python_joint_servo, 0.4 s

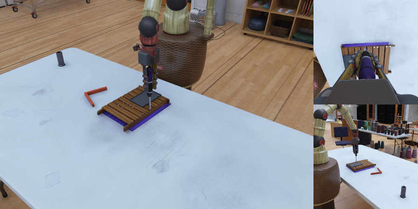R joints -21 18 35 87 1 39 -65, 571 215 173, 3 1 -100, 100 -7 3, 29. Torso joints 255. Base. Camera 1415 891 828, -65 -49 -58, -60 80 0
arm.servo_j([-0.374, 0.308, 0.613, 1.516, 0.009, 0.675, -1.130])
arm.gripper.move(0.029)
torso.move(0.255)
base.move(0.000, 0.000, 0.000)

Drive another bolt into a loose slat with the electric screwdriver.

arm.servo_j([-0.372, 0.314, 0.617, 1.515, 0.013, 0.668, -1.134])
arm.gripper.move(0.000)
